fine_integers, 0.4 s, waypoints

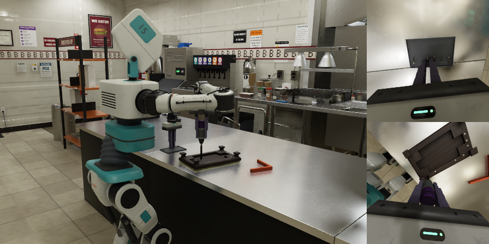R 360 -200 186, 0 0 -100, 70 -71 0, 33. L 451 207 17, 0 0 -100, -100 -7 0, 12. Base. Camera -669 -1424 588, 58 79 -20, 80 -60 0
35968,-19992,18560,-29041,-11970,-22,3309,45057,20732,1713,23028,-21363,-17,1155,0,0,0

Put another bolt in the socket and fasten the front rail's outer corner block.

35968,-19976,18097,-29044,-11970,-35,25,45047,20749,1415,23019,-21374,-17,0,2,2,-1
